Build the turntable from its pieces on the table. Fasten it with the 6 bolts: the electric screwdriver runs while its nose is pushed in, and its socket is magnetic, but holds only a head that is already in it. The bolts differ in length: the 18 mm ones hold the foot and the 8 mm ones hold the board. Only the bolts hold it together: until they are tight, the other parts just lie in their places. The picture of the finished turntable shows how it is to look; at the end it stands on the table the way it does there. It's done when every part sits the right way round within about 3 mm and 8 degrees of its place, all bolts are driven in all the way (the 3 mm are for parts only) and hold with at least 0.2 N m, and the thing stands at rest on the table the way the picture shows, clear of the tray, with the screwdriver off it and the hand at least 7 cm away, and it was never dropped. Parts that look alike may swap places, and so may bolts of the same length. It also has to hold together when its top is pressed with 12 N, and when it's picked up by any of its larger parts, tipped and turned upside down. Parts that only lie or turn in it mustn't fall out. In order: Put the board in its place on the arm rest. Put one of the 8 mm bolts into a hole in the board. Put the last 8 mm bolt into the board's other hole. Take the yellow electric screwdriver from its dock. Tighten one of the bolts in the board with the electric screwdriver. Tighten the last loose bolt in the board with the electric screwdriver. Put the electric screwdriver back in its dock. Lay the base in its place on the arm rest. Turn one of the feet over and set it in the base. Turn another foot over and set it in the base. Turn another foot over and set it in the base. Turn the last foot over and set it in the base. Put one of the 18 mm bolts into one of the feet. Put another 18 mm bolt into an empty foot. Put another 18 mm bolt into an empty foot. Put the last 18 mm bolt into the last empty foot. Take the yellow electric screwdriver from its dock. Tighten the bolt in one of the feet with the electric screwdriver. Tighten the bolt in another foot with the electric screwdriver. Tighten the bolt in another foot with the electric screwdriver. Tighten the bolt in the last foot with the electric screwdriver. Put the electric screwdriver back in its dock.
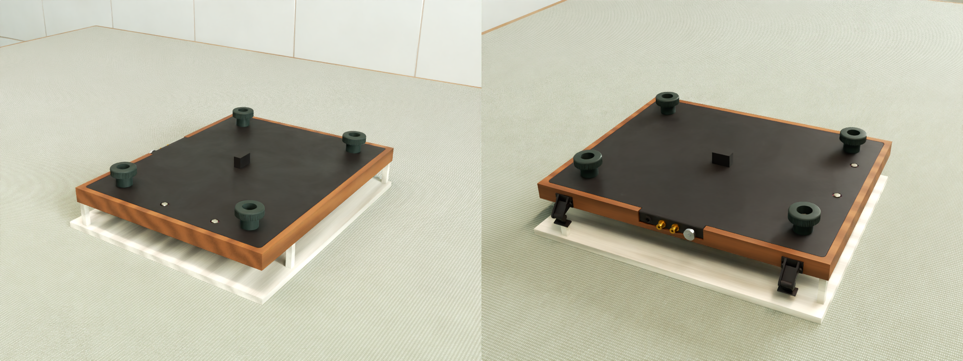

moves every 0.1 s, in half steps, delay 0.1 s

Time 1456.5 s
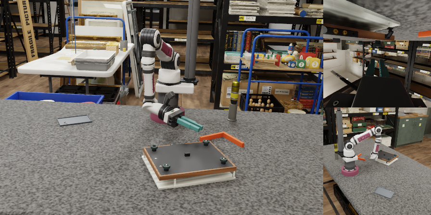C519 R543628551578514439562495579011

hold
hold
hold
hold
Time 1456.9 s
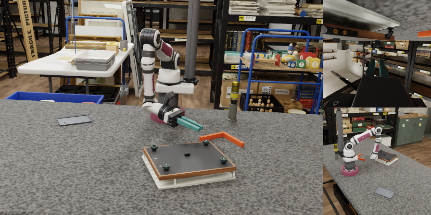C519 R543628551578514439562495579011

hold
hold
hold
hold
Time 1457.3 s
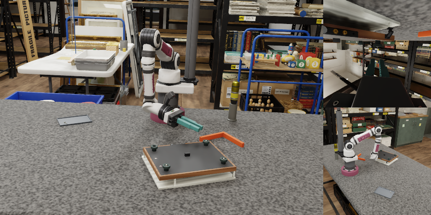C519 R543628551578514439562495579011

hold
hold
hold
hold
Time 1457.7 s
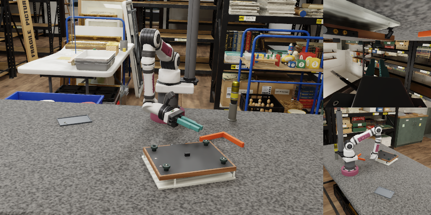C519 R543628551578514439562495579011

hold
hold
hold
hold
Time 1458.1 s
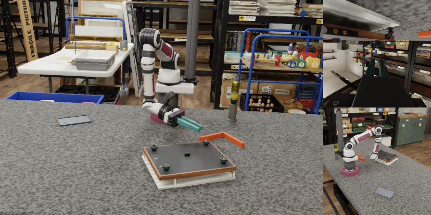C519 R543628551578514439562495579011

hold
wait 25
R490500505498498506500
R474500512492498514500
R459500519489496524500
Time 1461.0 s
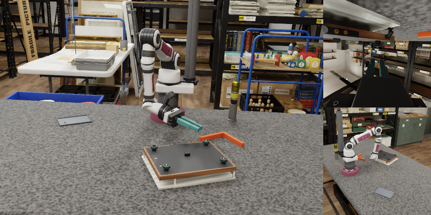C519 R542628552578515440561497579011

R448498525487494529500
R443498527483492532500
R443498527483490534500
R443498527485488535500
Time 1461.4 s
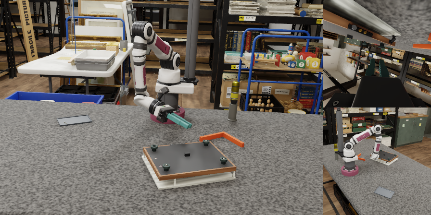C519 R531628557577524441557517580011

R443496527485488535500
R443496526485488533500
R445498526485486533500
R443502526485486533500
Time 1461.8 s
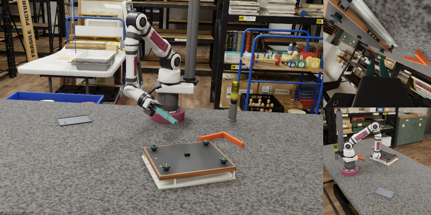C519 R517627562574536443543540581011

R443502526485484533500
R443504527485484533500
R443504527488484532500
R444504528488482532500
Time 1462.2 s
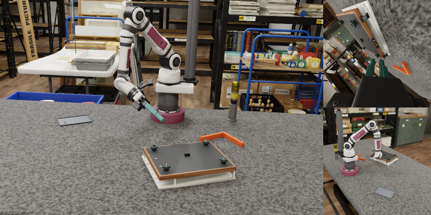C519 R504627568570547446522558579011

R446502529488480532500
R447502527488480532500
R446504524489480530500
R446504524489480528500
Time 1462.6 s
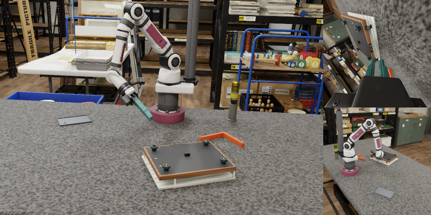C519 R492627573565557450497567574011

R448504523490482526500
R448504523490480526500
R446504524492478527500
R443504526491476529500
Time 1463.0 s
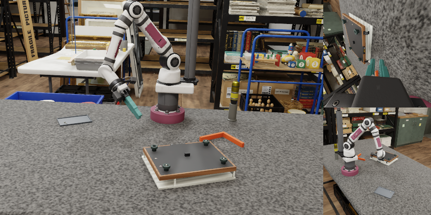C519 R480628578560565454473571566011

R441504527491476529500
R441504527491476529500
R441506527491474529500
R443508526494472528500
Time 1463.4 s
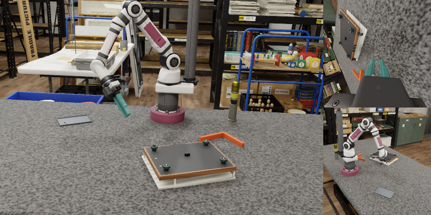C519 R467628584553574459448567554011

R443508527494472528500
R443508527495472526500
R441508527495472526500
R441510527495472526500
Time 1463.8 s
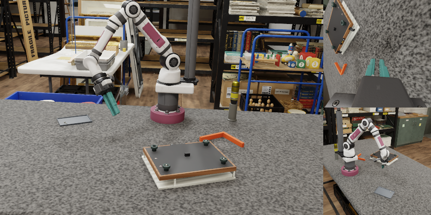C519 R455629589546582465427557537011

R440510529496470526500
R440510529497470525500
R441510527497470525500
R441512527499468525500
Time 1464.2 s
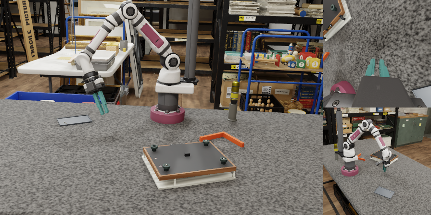C519 R442631595538588471412544517011

R441512527500468523500
R441510527500468522500
R443512527500468522500
R440512529500468522500
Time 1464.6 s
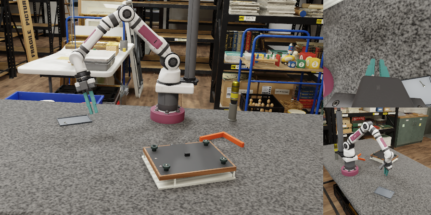C519 R430633601529593478404529494011

R440514529501466520500
R442514529503466520500
R442514529503466520500
R441514527503466520500
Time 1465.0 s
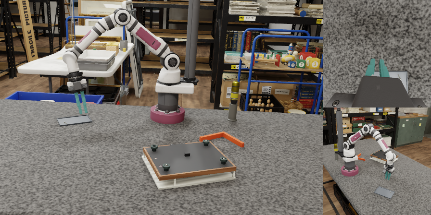C519 R417636607520597485406515470011

R441516525506466519500
R441516525506466517500
R441514527506466517500
R443520526506468517500
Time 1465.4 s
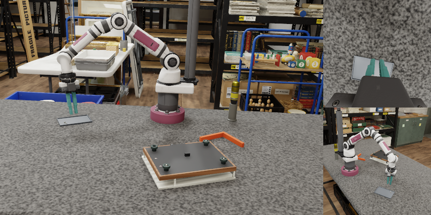C519 R405639613511599492415505447011

R448530523507470515500
R463538518505478510500
R480540507502488505500
R493530502
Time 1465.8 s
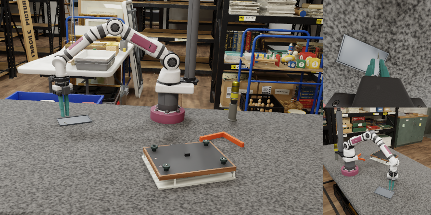C519 R395645618503600497428500431011

hold
hold
hold
hold
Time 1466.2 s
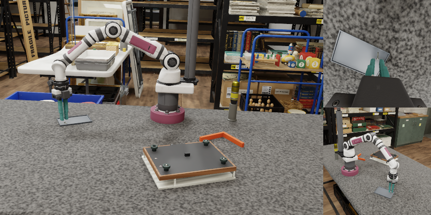C519 R394649618502600498429500429011

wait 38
R500502500500498500500
R500506500500496500500
R498506499500496500500
R498506499
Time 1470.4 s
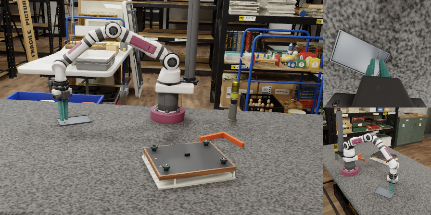C519 R394649618502600498430500428011

R497508501500498500500
R497512501
R500512500
R501510498
